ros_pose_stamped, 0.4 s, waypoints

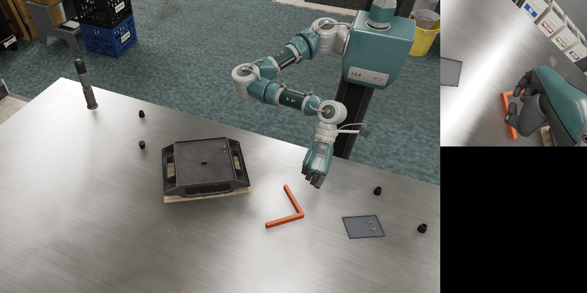R 541 -40 122, 0 0 -100, 100 2 0, 4, tips 18 33 106, 18 61 108, 7 43 74, -10 40 66, -21 39 59. Base. Camera 1332 -39 1010, -65 -27 -71, -39 92 1
pose: {position: {x: 0.5412, y: -0.0400, z: 0.1216}, orientation: {x: 0.699, y: 0.715, z: 0.001, w: 0.000}}
gripper: {position: 0.0038}
thumb: {thumb_x: 0.0175, thumb_y: 0.0334, thumb_z: 0.1058}
index: {index_x: 0.0181, index_y: 0.0608, index_z: 0.1076}
middle: {middle_x: 0.0067, middle_y: 0.0434, middle_z: 0.0741}
ring: {ring_x: -0.0102, ring_y: 0.0402, ring_z: 0.0659}
little: {little_x: -0.0210, little_y: 0.0393, little_z: 0.0591}
base: {forward: 0.0000, left: 0.0000, turn_left: 0.000}

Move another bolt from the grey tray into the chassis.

pose: {position: {x: 0.5521, y: 0.0248, z: 0.1189}, orientation: {x: 0.580, y: 0.815, z: 0.004, w: -0.002}}
gripper: {position: 0.0040}
thumb: {thumb_x: 0.0176, thumb_y: 0.0334, thumb_z: 0.1059}
index: {index_x: 0.0181, index_y: 0.0600, index_z: 0.1075}
middle: {middle_x: 0.0066, middle_y: 0.0435, middle_z: 0.0737}
ring: {ring_x: -0.0102, ring_y: 0.0404, ring_z: 0.0653}
little: {little_x: -0.0210, little_y: 0.0393, little_z: 0.0590}
base: {forward: 0.0001, left: 0.0000, turn_left: 0.000}
